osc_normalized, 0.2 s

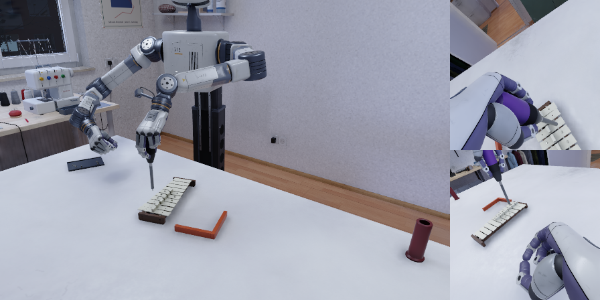R 520 -133 116, -35 71 -61, 90 44 0, 0, tips 18 39 106, 19 55 108, 7 43 72, -10 40 62, -21 39 57. L 692 141 211, -2 0 -100, -100 4 2, 27, tips 14 -23 124, 24 -65 125, 6 -65 125, -10 -44 56, -22 -42 51. Base. Camera 1510 713 617, -87 -33 -38, -36 93 1

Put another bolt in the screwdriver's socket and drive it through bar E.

[0.011, -0.088, -0.014, -0.108, -0.063, 0.177, 1.00, 0.000, 0.000, 0.000, 0.000, 0.000, 0.000, 0.000, -0.002, 0.006, 0.001, -0.001, 0.008, -0.002, -0.006, 0.000, 0.049, 0.047, -0.070, -0.007, -0.007, 0.052, 0.76, 0.000, 0.000, 0.000, 0.000, 0.000, 0.000, 0.000, 0.000, 0.000, 0.000, 0.000, 0.000, 0.000, 0.000, 0.000, 0.000, 0.000, 0.000]
